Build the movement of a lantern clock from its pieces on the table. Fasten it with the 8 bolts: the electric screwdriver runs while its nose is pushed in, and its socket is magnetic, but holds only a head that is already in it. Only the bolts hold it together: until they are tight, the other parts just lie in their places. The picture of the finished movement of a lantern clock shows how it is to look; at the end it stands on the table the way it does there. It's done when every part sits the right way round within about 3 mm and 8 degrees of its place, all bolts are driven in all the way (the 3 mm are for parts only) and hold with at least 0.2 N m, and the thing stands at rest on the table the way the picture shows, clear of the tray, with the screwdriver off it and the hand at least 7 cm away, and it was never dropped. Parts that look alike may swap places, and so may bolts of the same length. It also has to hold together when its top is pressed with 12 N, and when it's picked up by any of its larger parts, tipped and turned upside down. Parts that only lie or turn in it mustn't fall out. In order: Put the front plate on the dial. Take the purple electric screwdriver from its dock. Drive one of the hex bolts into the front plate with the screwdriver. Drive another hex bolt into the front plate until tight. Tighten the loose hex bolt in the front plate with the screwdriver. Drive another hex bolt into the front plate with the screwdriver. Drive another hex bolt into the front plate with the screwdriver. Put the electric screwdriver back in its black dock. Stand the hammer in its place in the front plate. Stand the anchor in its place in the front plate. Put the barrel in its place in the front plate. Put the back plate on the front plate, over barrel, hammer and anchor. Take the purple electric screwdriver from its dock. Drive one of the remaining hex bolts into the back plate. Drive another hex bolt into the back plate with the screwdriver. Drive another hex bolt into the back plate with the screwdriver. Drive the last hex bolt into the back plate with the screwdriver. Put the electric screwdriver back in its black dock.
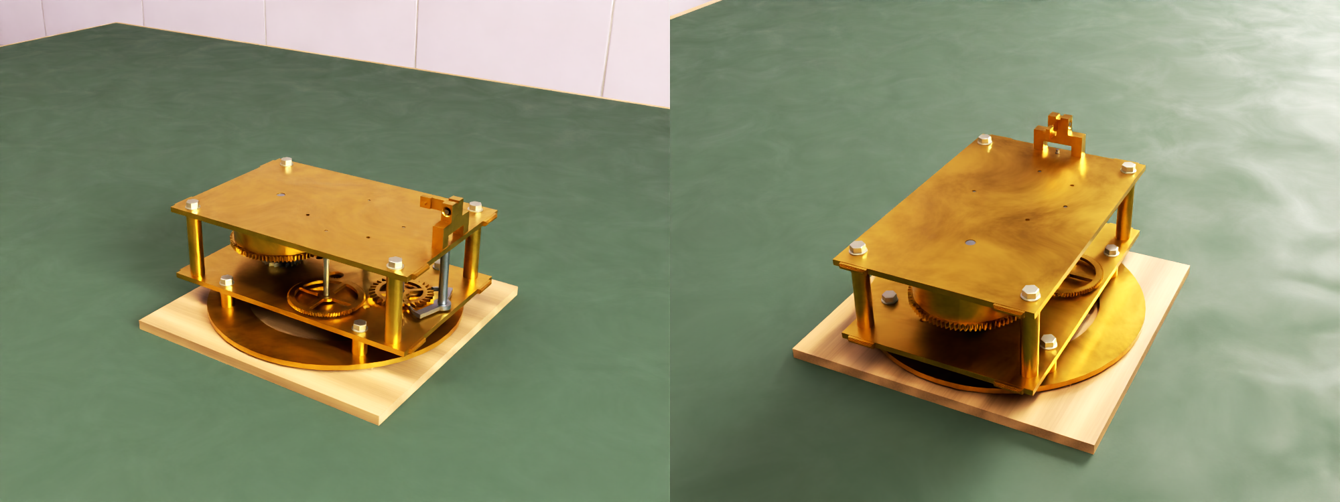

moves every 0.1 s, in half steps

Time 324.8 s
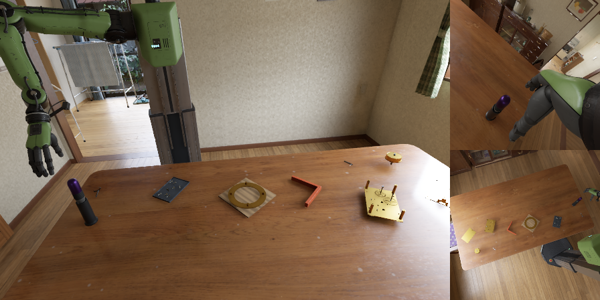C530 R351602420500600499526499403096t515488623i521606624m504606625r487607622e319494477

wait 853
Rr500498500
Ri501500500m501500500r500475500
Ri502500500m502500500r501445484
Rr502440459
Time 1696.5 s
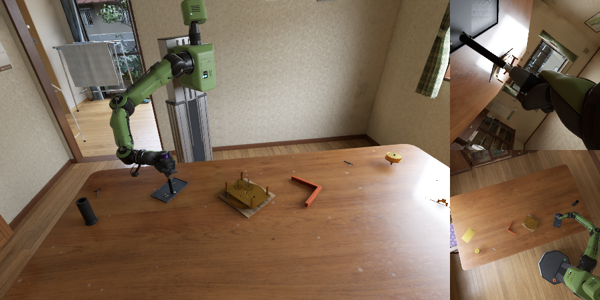C530 R442629436562504422578503562000t535565602i520538568m505536568r491533562e374590520

R503498503500498502500
R505498503m500507490
R509498502
R513498501502500500500
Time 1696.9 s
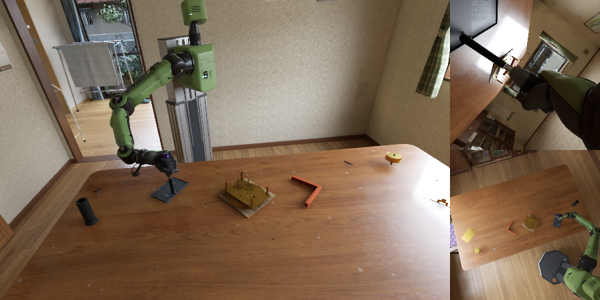C530 R444629437562504422578503563000t535565602i520538568m505536568r491533562e374590520

R513498501502502500500
R511498501
R507498504
R506498507
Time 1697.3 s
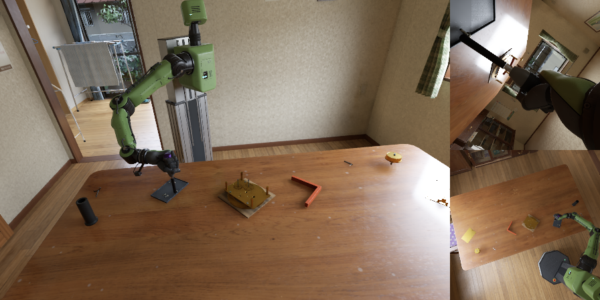C530 R446629437562504422578503562000t535565602i520538568m505536568r491533562e374591520

R506498507
R506498507500498502500
R506500507
R506500507
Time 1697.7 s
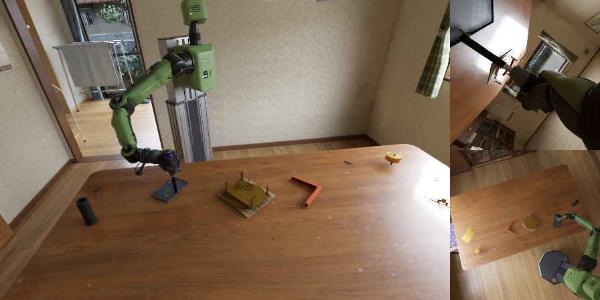C530 R447629438562505422578503562000t535565602i520538568m505536568r491533562e374590521

R506498507502496500500
R504498507
R501498506
R502498508500498500500m501507490
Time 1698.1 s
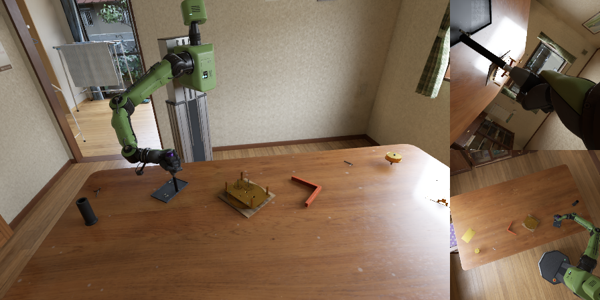C530 R447629439564505423577503564000t535565602i520538568m505536568r491533562e374590521

R502498508500496502500
R501498506500496502500
R500494500
R498488500500496500500
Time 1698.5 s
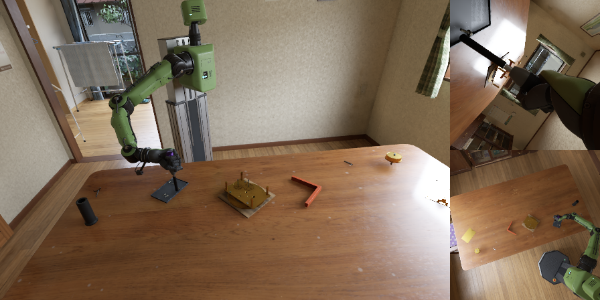C530 R448628440566505425575503566000t535565602i520538568m506536568r491533562e373590520

R501482506500494500500m500507490
R507478513500490500500
R510482514502490501500
R507488513502490501500t498503498
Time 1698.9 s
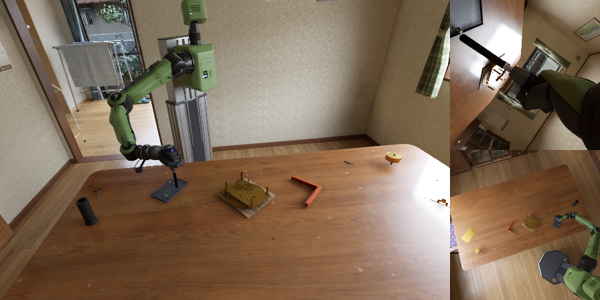C530 R449625442570505429571503570000t535565602i520538568m506536568r491533562e373586519

R504492507m499507490
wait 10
Rm500507490
hold
hold
hold
hold
hold
hold
hold
hold
Rt499504497
hold
Rm501507490
hold
Rt499503498
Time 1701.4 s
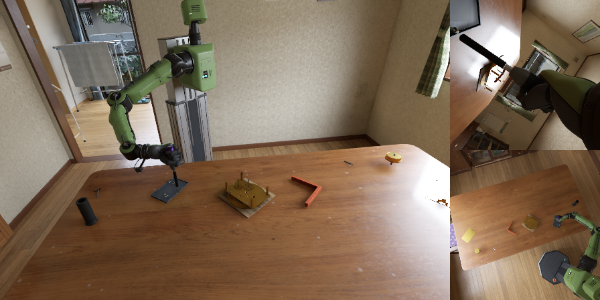C530 R449624443571505430570503571000t535565602i520537568m505536568r491533562e373585519

hold
hold
Rm500507490
hold
hold
Rt499503499m499507490
hold
hold
hold
hold
hold
hold
hold
hold
hold
hold
hold
Rt498504497m500507490
hold
hold
hold
hold
hold
hold
hold
hold
hold
hold
Rt499503498m501507491
hold
Rr498510492
hold
hold
Rm500507490
hold
Rr499510492
hold
Rm499507490
hold
Rr500510492
Rt499503499
hold
hold
hold
Rm500507490
hold
hold
Rt499504497
hold
Rr499510492
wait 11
Rm501507490
hold
hold
Rm500507490
Rt498504498
hold
hold
Rr498510492
hold
hold
Rm499507490r499510492
hold
hold
hold
Rm500507490
hold
hold
Rr500510492
hold
hold
hold
Rt499504497
hold
hold
hold
hold
hold
hold
hold
Rr499510491
hold
hold
Rm501507490
hold
Rt499504498
Rm500507490
hold
hold
hold
hold
hold
Rr498510492
Rm499507490
hold
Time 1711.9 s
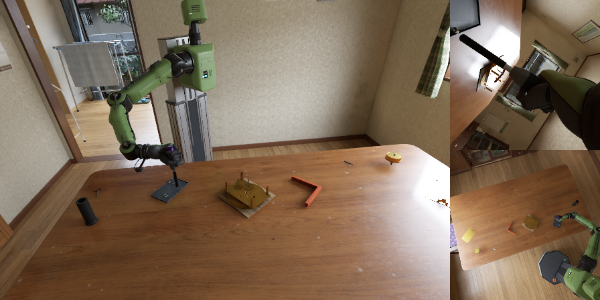C530 R449624443571505430570503571000t535565601i520537568m505536568r490533562e373585519

Rr499510492
hold
hold
Rm500507490
hold
hold
hold
hold
Rr500510492
hold
hold
hold
hold
hold
hold
hold
Rr499510492
hold
hold
hold
hold
hold
hold
Rm501507490
Rt498504497
hold
Rm500507490
hold
hold
hold
hold
Rt499503498
hold
Rm499507490
Rr498510492
hold
hold
Rt498503499
hold
Rm500507490
Rr500510492
hold
hold
hold
hold
Rt499504497
hold
Rr499510491
hold
hold
hold
hold
hold
hold
hold
Rm501507490
Rr499510492
hold
Rm500507490
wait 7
Rm499507490
hold
hold
hold
hold
hold
R500502502t499503498
R498506507500498502500
R495512512500496502500
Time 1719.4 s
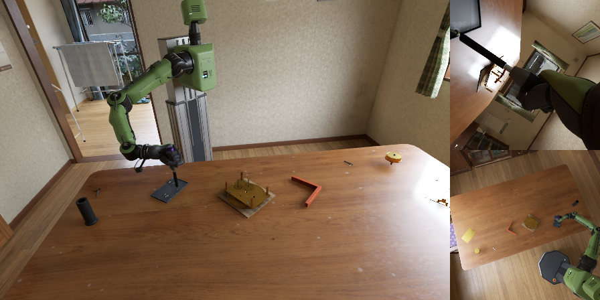C530 R449625444572505431569503572000t535565602i520537568m505536568r491533562e373586519

R492516517m500507490
R493518514
R496516507500502500500
R498514499500504500500
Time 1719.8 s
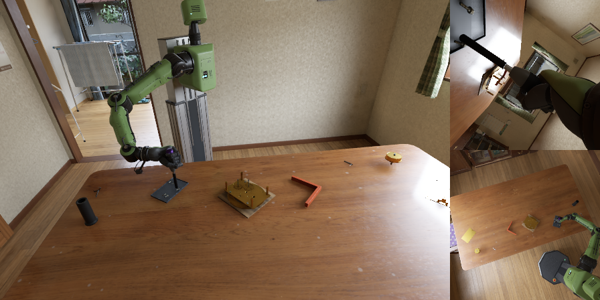C530 R448629446572504431569503572000t535565602i520537568m505536568r491533562e372587521

R499510494500506502500
R500504494500506502500
R501502496
R501498496500504502500
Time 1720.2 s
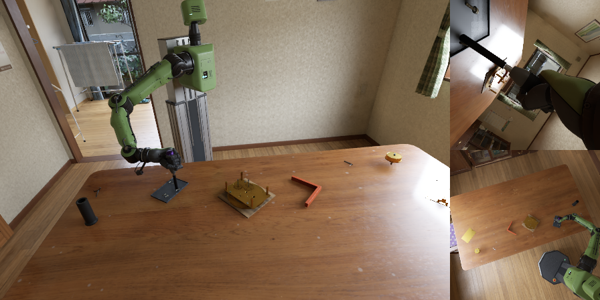C530 R447630445569505428572504570000t535565602i520537568m505536568r491533562e373589521

R500498494500504502500
R500498494
R501500496500502500500
R500500494500504500500
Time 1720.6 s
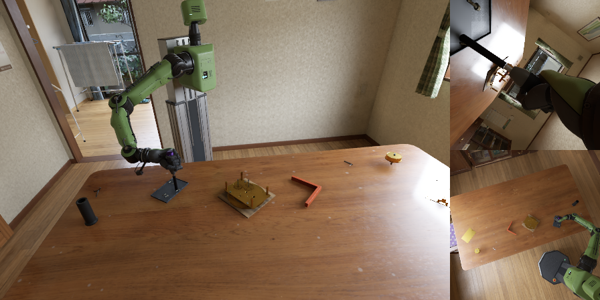C530 R447630443568504427573504568000t535565602i520537568m505536568r491533562e373589521

R500500494
R499498494502504501500
R498498492m501507490
R498498490500504500500
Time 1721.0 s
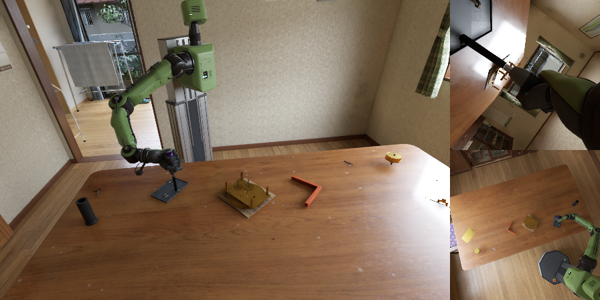C530 R447630441566505425575504566000t535565602i520538568m506536568r491533562e373589521

R498498490500504500500
R498498490500506500500
R498498490
R498498490500506500500m500507490
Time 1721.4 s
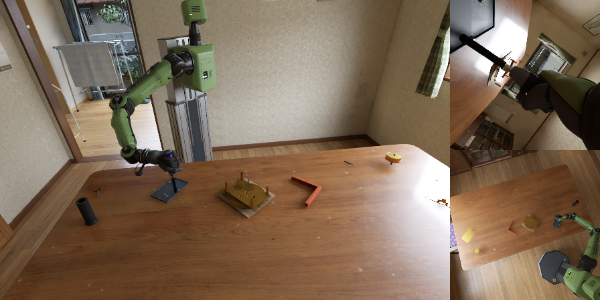C530 R446630439564504423577504564000t535565602i520538568m506536568r491533562e374590521

R497498488500506502500
R498496490
R498494492
R499488496502496500500t499504498m499507490
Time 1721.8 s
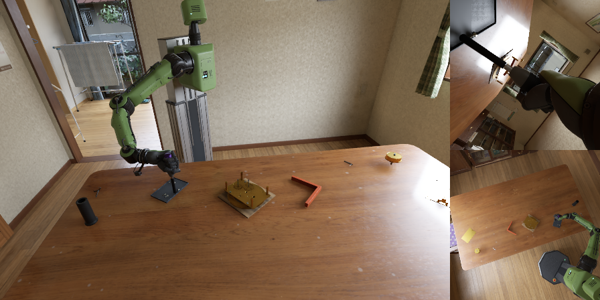C530 R445629437562505422578504562000t535565602i520538568m506536568r491533562e374590521

R504480501502494500500
R510476508500492500500
R518478514500492502500
R518484514500492502500
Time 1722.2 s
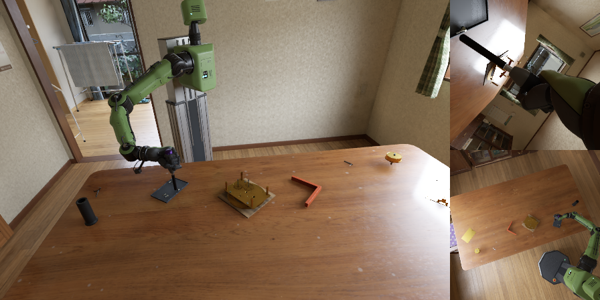C530 R448625439566505425575504566000t535565602i520538568m505536568r491533562e374587519

R513488509
R505496505
hold
R501498504
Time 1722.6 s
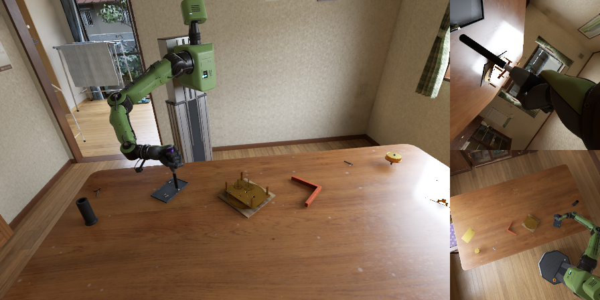C530 R449624440567505426574504568000t535565602i520538568m505536568r491533562e373586519

hold
hold
hold
Rm500507491
hold
hold
hold
hold
hold
Rt498504498
hold
hold
hold
Rm501507490
hold
Rt499504497
Rm500507490
hold
hold
hold
hold
hold
Ri501508486
hold
Rm499507490
hold
hold
hold
hold
hold
Ri501508487m500507490
hold
hold
hold
hold
hold
hold
hold
hold
hold
hold
hold
hold
hold
hold
Ri502508487
hold
hold
Rm501507490
Ri501508487
hold
Rm500507490
hold
hold
hold
hold
hold
Rm499507490
hold
hold
hold
hold
hold
hold
Rm500507490
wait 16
Rt498503498i501508488
hold
hold
hold
hold
hold
Rm501507490
hold
hold
hold
Rm500507490
hold
hold
hold
Rt499504498
Rm499507490
hold
hold
hold
hold
hold
hold
Rm500507490
hold
hold
hold
hold
hold
hold
hold
hold
Rt499504497
hold
hold
hold
hold
hold
hold
hold
Rm501507490
hold
hold
hold
Rm500507490
Ri501508487
hold
Rt498503498
hold
Rm499507490
hold
hold
hold
hold
hold
hold
hold
Rm500507490
hold
hold
hold
hold
hold
hold
Rt499503499
hold
hold
hold
hold
Rt499504497
hold
Rm501507490
hold
hold
hold
Rm500507490
hold
hold
hold
hold
hold
Rm499507490
hold
hold
hold
Rt499504498
hold
hold
hold
hold
Rm500507490
hold
hold
Rr500510491
hold
Ri502508488
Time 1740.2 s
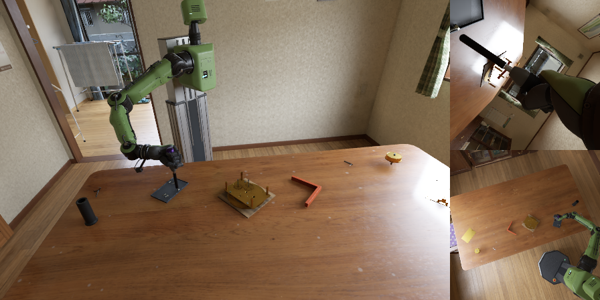C530 R449624440567505426574504568000t535565602i520538568m505536568r491533562e373586519

hold
hold
hold
Rt498504497r499510492
hold
hold
hold
Ri501508488
hold
hold
Rr498510492
hold
Rm500507490
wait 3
Ri501508487
Rr499510491
hold
hold
Rt499503498r500510492
hold
R504498501498498500500
R507496502497498503500
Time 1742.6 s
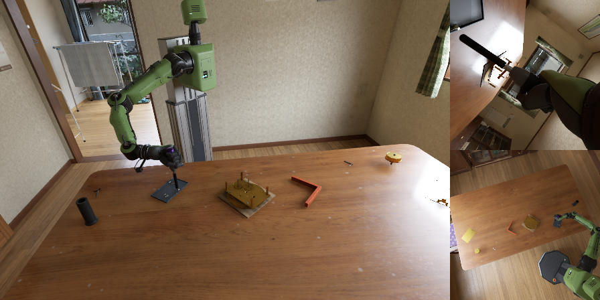C530 R449624440568504427573504568000t535565601i520538568m505536568r491533562e373586519

R512494505491498504500
R513492511485496506500
R517496518479494507500
R521498524476492510500t499503499
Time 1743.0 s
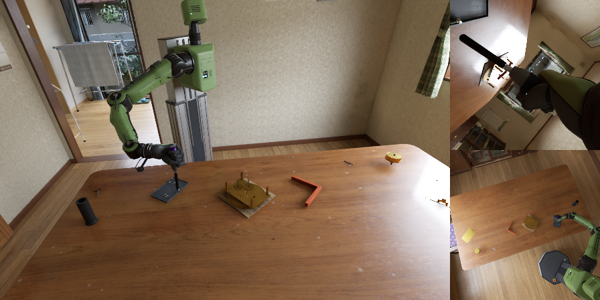C530 R452623442570499428571514569000t535565601i520538568m505536568r491533562e373585519

R523500527472490511500
R524504529470490512500
R523508533468492512500r499510492
R522512536468492512500
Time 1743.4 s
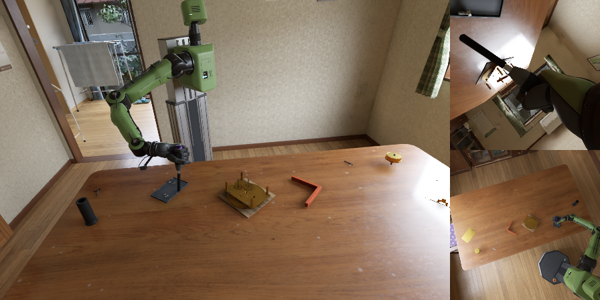C530 R457624448575489434565535568000t535565602i520538568m505536568r491533562e372584519

R518516539468492512500
R516520539468492512500
R516522539469492514500t499504497
R515524542469492514500
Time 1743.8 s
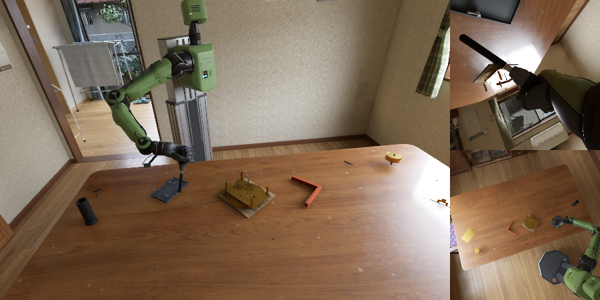C530 R461627457579481442558555560000t535565602i520538568m505536568r491533562e370584521

R513524544469494514500
R513524544469494514500
R512524548469494516500
R511526551469494516500
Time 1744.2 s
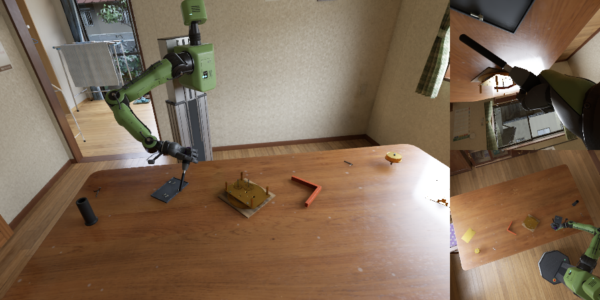C530 R464632466583476450549573547000t535565602i520538568m505536568r491533562e369584524

R508528554471494516500t498504498
R504532557471494518500
R504530555473494517500r498510491
R503528551475496517500
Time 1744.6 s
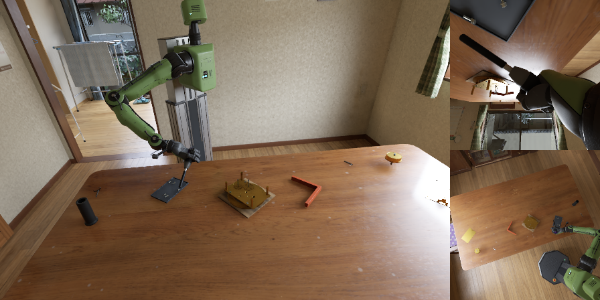C530 R465638478588476459538587532000t535565602i520538568m505536568r491533562e366586528

R501524545479496516500
R499518537485498512500
R501512527490498509500
R501506518493498506500r499510492
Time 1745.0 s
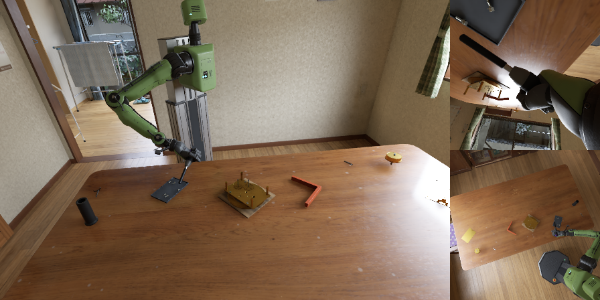C530 R465643486590478463531593521000t535565602i520538568m505536568r490533562e364588532

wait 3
Rt499504497
Rr500510492
hold
hold
R500500502
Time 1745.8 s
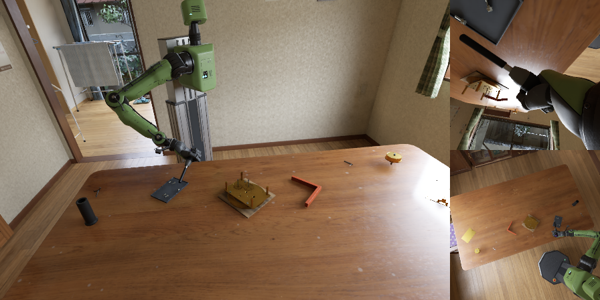C530 R465643487591479464530593520000t535566602i520538568m505536568r491533562e364588532

hold
R500506502
R502516500499500502500e500516500
R502518500
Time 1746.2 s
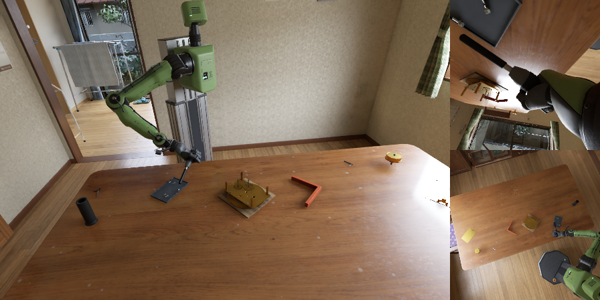C530 R465645488591479464529594519000t535566602i520538568m505536568r491533562e364589532

hold
hold
Rr499510492
hold
R500500500
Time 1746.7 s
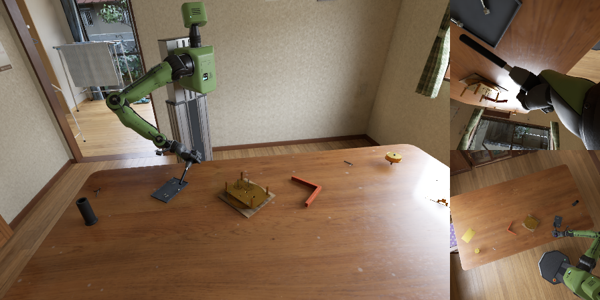C530 R466646488591479464529594519000t535566602i520538568m505536568r491533562e364590532

Rt499503498
hold
hold
hold
hold
hold
hold
hold
hold
Rr498510491
hold
hold
hold
Rr499510492
Rt498503499
hold
hold
hold
hold
Rr500510492
hold
Rt499504497
hold
hold
hold
hold
hold
hold
hold
hold
Rr499510492
hold
hold
hold
hold
hold
hold
hold
hold
hold
Rr498510491
hold
hold
hold
Rr499510492
hold
hold
hold
hold
hold
Rr500510492
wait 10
Rt499503498i502508487
hold
Rr499510492
hold
hold
Ri501508487
hold
hold
hold
hold
hold
Rr498510491
hold
hold
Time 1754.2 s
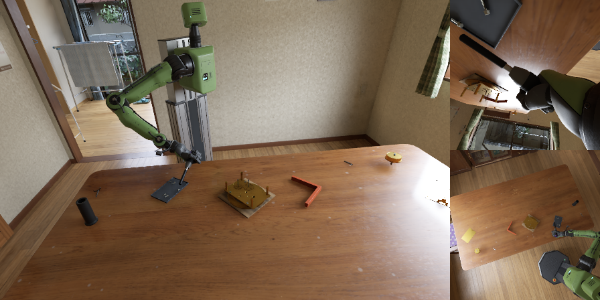C530 R465646488591479464529594519000t535565602i520538568m505536568r491533562e364590532

hold
Rr499510492
hold
hold
hold
hold
hold
Ri501508487
hold
Rr500510492
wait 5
R500500500500500500500
R498502500500502498500r499510492
R495506497498506490500
R492508494495510479500
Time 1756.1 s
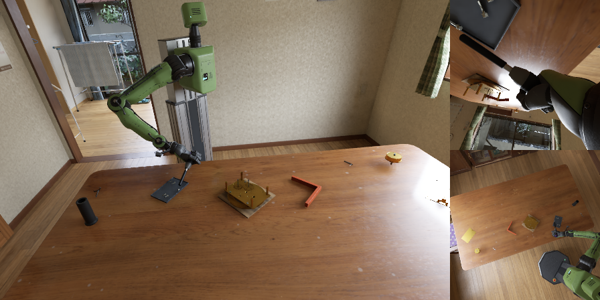C530 R464647487589474462535592518000t535565602i520538568m505536568r491533562e364593535

R493510496493512473500
R493512498491512471500
R495508497493508479500
R499504494497504488500
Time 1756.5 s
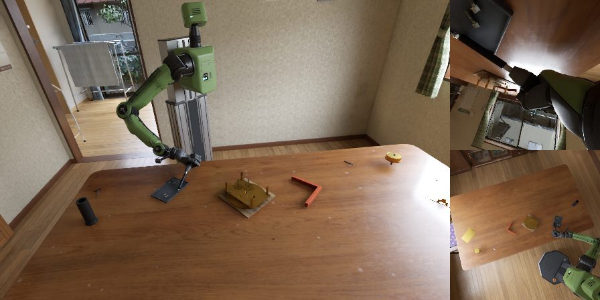C530 R463648486579456458552585509000t535565602i520537568m505536568r491533562e367607547

R500500492
R500500492
R498500490t498504498
R495500489502500501500
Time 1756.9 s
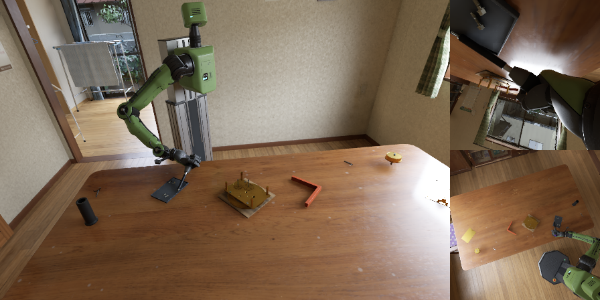C530 R462648484579456458552585509000t535565602i520537568m505536568r491534562e367608547

R493502489503498503500
R493502487503498503500
R493500487503500503500
R495500487m500507491
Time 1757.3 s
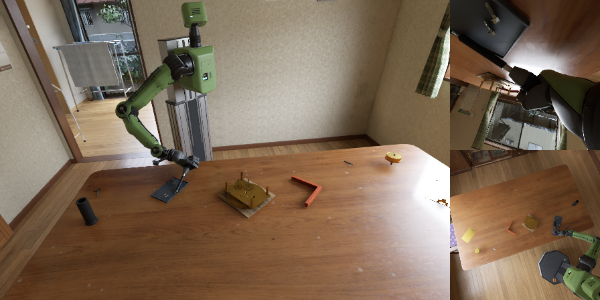C530 R461648482580458458550586510000t535565602i520537568m505536568r491534562e367606544

R495500487502500501500
R495500489502498501500r498510491
R495500489
R493502487
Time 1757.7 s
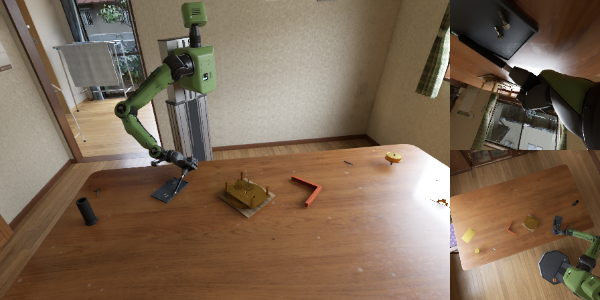C530 R459648479581459458549586511000t535565602i520537568m505536568r490533562e367605542

R493500487500500502500
R493500489
R495498489502500501500r499510491
R495498489t499504497
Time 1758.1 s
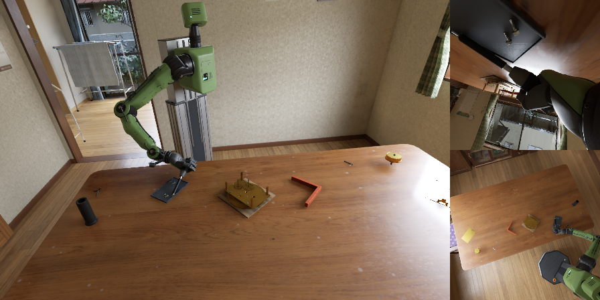C530 R458648477582460458548587511000t535565602i520537568m505536568r490533562e367604540

R493500489
R493500489r500510492
R493498489
R493498487
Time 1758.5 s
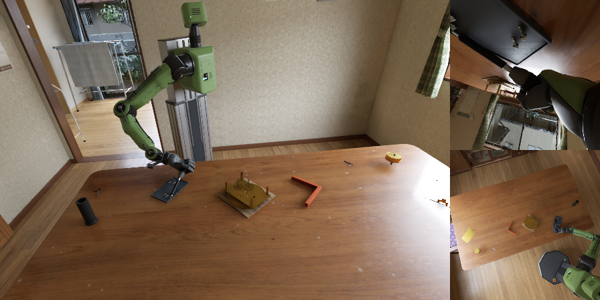C530 R456648474582460458548587511000t535565602i520537568m505536568r491533562e367603539

R493498487m500507490
R493498489500500498500
R493498489
R493500489500502498500t499504498
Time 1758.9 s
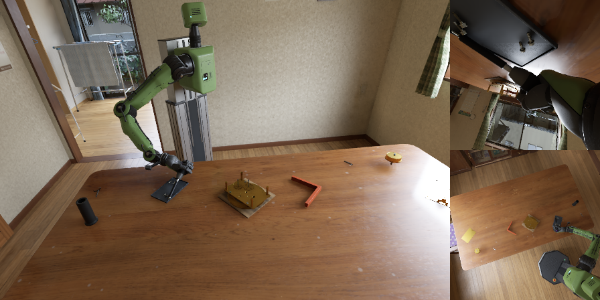C530 R455648472581459458549586511000t535565602i520538568m505536568r491533562e368603538

R496500493r499510491
R497500495
R496498493501500498500
R496498493
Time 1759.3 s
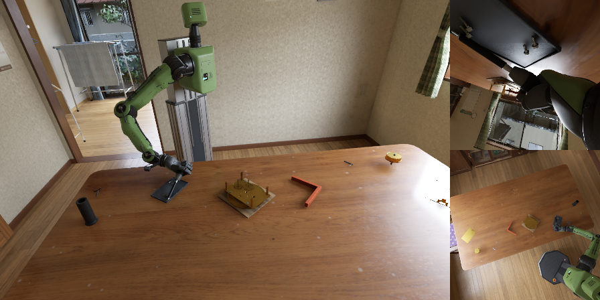C530 R454648470580458458550586510000t535565602i520537568m505536568r491533562e368604538

R497500495
R497500495
R499500494500502498500
R499500496
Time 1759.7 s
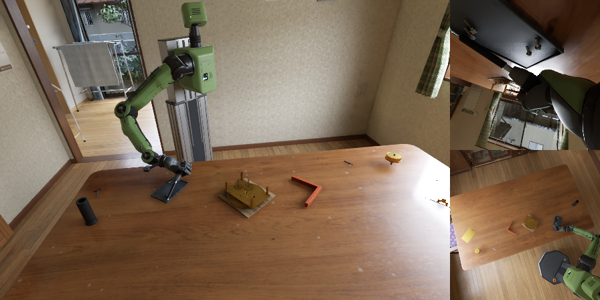C530 R453648469580457458551585509000t535565602i520537568m505536568r491533562e369604538

R499500496
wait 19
Rm501507490
hold
R496500499502498500500r498510492
